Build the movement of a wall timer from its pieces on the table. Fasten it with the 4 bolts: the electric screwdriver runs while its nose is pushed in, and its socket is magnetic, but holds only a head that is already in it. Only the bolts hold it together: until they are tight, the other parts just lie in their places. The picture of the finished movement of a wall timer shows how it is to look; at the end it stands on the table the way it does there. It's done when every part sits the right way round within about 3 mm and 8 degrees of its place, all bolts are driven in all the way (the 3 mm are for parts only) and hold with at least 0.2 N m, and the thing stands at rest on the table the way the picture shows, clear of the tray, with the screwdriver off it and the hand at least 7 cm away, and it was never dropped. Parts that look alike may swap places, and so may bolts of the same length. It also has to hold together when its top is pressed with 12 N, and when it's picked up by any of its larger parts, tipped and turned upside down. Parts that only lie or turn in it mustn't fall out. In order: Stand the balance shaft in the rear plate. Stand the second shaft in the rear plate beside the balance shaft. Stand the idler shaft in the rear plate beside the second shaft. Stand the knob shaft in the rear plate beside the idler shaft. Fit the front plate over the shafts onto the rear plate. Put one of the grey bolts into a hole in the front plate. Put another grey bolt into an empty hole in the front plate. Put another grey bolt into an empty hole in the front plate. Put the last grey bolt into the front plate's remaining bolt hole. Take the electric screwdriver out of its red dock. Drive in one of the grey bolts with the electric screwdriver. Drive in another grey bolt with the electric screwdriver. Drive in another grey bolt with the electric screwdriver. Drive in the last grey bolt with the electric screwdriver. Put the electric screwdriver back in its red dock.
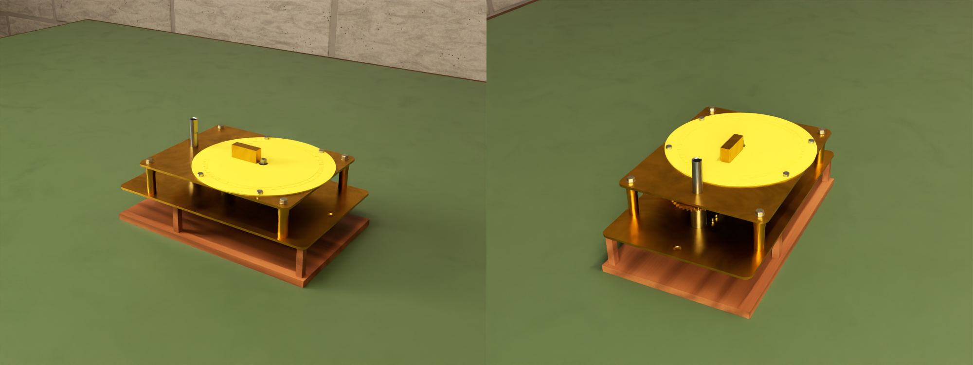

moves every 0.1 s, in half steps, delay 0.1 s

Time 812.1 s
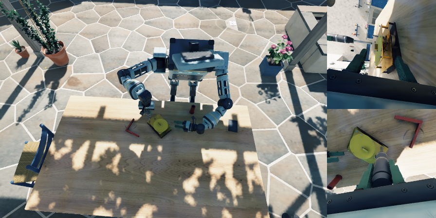C560 R467793414501600500400501505034e422759473 L520837412405517527516599495066e627815449

hold
hold
hold
hold
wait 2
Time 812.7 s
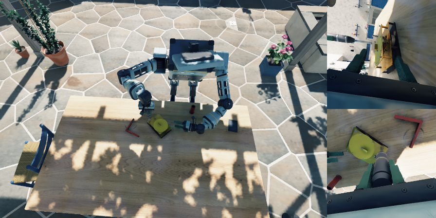C560 R467793414501600501400501505034e422759474 L520836412405517527516599495066e627815449

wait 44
R499500503
R499502507
R499504510
R499504510e494496510
R499504507
